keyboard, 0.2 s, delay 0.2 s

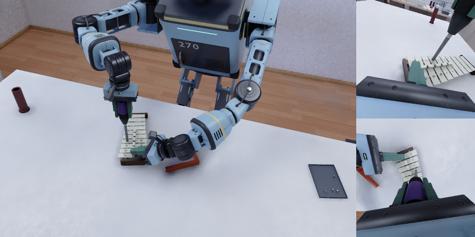R -199 790 911, -1 100 -5, -100 -1 7, 37. L -163 909 837, -86 41 29, 32 0 95, 0. Base. Camera 965, 0 67 75, 100 0 0

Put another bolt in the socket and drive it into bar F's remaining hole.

R> x36
